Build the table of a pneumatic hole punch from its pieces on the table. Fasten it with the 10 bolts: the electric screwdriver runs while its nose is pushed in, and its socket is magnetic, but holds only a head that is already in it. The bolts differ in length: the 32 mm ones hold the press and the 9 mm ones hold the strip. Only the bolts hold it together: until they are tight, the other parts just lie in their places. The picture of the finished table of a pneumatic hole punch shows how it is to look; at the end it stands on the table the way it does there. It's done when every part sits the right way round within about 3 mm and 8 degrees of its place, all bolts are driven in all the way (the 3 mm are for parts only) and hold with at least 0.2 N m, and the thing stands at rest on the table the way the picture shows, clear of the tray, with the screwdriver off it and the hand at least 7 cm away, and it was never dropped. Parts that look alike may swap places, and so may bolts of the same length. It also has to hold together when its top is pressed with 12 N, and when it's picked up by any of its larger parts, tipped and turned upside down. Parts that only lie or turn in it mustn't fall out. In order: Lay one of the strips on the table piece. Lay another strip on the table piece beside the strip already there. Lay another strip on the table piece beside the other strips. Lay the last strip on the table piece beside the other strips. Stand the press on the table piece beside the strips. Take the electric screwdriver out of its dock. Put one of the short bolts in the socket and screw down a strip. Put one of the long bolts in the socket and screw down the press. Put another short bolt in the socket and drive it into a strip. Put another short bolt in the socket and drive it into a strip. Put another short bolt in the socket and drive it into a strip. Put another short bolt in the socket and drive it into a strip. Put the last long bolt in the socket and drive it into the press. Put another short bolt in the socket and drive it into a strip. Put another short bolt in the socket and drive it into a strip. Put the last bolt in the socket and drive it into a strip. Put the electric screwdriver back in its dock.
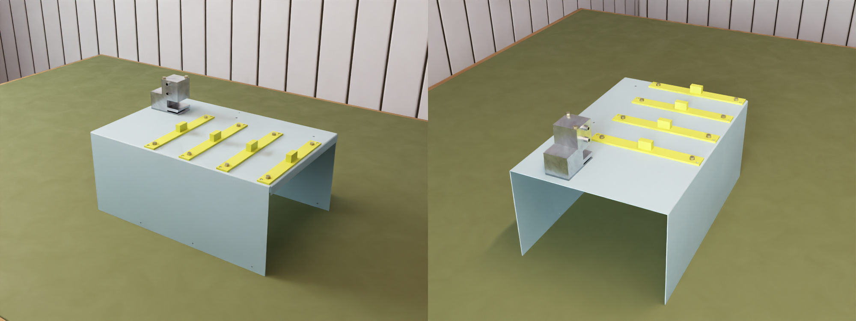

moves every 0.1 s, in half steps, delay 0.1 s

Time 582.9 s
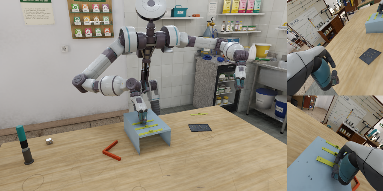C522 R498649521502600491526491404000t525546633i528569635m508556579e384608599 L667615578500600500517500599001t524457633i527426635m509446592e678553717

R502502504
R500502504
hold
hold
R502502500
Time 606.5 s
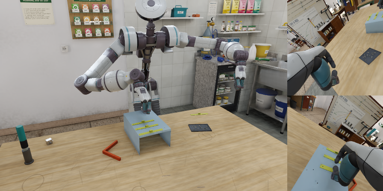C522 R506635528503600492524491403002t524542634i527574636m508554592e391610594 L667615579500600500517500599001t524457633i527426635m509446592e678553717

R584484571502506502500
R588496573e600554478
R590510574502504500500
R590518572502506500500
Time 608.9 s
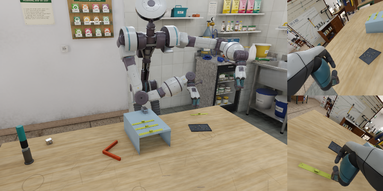C522 R604666610500600496504496400002t524542634i527574636m508554593e496646617 L667615579500600500517500599001t524457633i527426635m509446592e678553717

R519534517e517484477
R507524510502500498500e507488480
R502516506e503490482
R500510502e503490480 L500500500
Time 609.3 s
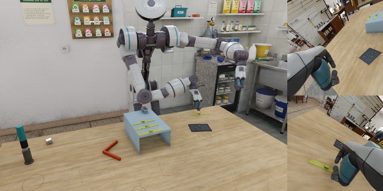C522 R610673614500600496503496400002t524542634i527574636m508554593e500642612 L667615578500600500517500599001t524457633i527426635m509446592e678553717

hold
hold
hold
hold
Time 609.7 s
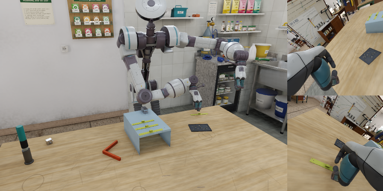C522 R610674615500600496503496400002t524542634i527574636m508554593e501641609 L667615578500600500517500599001t524457633i527426635m509446592e678553717

hold
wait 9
R502502500
R506506500
R510512501
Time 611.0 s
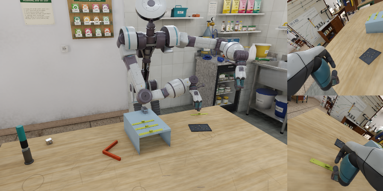C522 R610674615500600496503496400002t524542634i527574636m508554593e501641610 L667615578500600500517500599001t524457633i527426635m509446592e678553717

R514518499
R516524499
R516526499500502500500e512498505
R516528501t500501499
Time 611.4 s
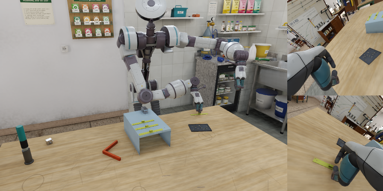C522 R613678615500600496503496400002t524542634i527574636m508554593e502641611 L667615578500600500517500599001t524457633i527426635m509446592e678553717

R512522499i500499500
R504518500t500501500
R500510500t500501500
R500508500
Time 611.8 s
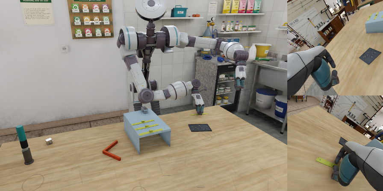C522 R614683615500600496502496400000t524543633i527573636m508554593e504641612 L667615578500600500517500599001t524457633i527426635m509446592e678553717

hold
R500502500
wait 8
R500502500
hold
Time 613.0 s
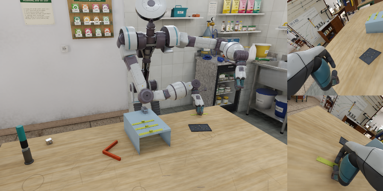C522 R614683615500600496502496400000t524543633i527573636m508554593e503641612 L667615578500600500517500599001t524457633i527426635m509446592e678553717

Rt500501500i500498500
Rt500504500i500495500
Rt500504500i501495500
Rt500499500i500499500
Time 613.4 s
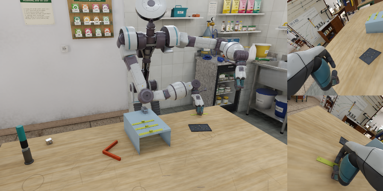C522 R614683615500600496502496400000t524545633i527572636m508554593e503641612 L667615578500600500517500599001t524457633i527426635m509446592e678553717

Rt500502498i500498498m500500499
Rt501505497i501495497m500499496
R500502500t501507496i501494496
Rt501506497m500500496
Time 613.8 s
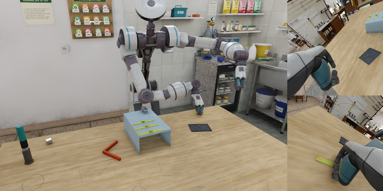C522 R614684615500600496502496400000t524546633i527570635m509554591e503641613 L667615578500600500517500599001t524457633i527426635m509446592e678553717

Rt501507497i501494497m500500496
Rm500500496
R500502500m500500496
Rm500500496
